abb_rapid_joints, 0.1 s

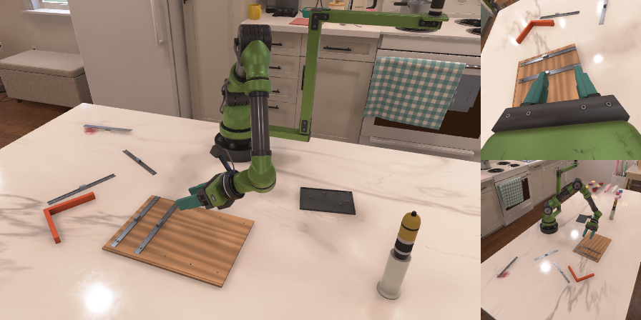R joints -29 42 -4 105 -78 91 -50, 380 -2 75, 1 -87 -50, -99 6 -13, 52. Camera 988 351 632, -79 -28 -54, -33 95 -1
MoveAbsJ [-29.2,42.3,-3.6,104.5,-78.4,91.1,-50.4], vmax, fine, tool0;
g_MoveTo 52.1;

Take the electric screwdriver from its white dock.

MoveAbsJ [-29.0,39.2,-0.6,98.0,-73.3,91.2,-51.8], vmax, fine, tool0;
